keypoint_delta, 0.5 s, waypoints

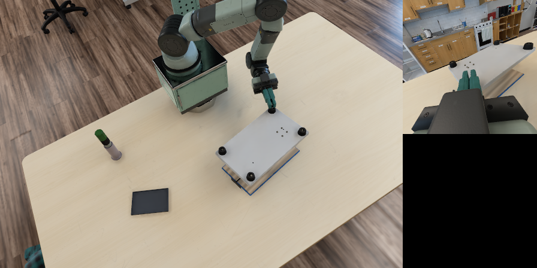R 153 912 722, 17 13 -98, -98 5 -17, 6. Camera 1084, -11 83 55, 99 13 0

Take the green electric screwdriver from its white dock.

R500500500515499503485501497
